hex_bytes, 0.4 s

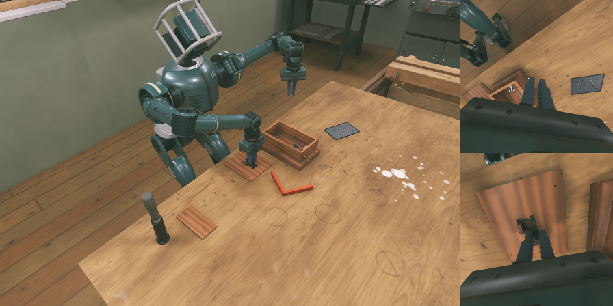R 60 876 983, 1 100 -1, 71 0 70, 15. L 263 703 1268, 0 100 -1, 100 0 2, 9. Base. Camera 905, -3 65 76, 100 5 0

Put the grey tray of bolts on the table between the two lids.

7FA80057D800800800DDF800800800800800800E95800800800
